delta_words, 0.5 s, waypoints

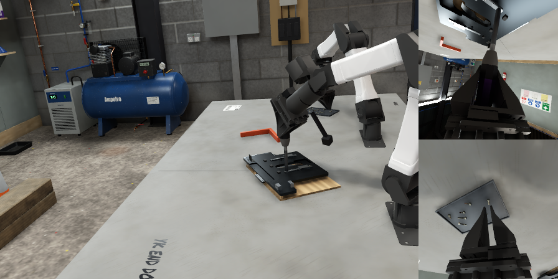R 504 511 1815, -1 100 0, 52 0 -86, 10. L 185 391 1149, -48 62 62, -79 0 -61, 30. Camera 540, -3 32 95, 100 10 0

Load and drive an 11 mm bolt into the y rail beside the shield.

R right 1 down 10 near 1 cw 4 open 1 L right 0 close 10
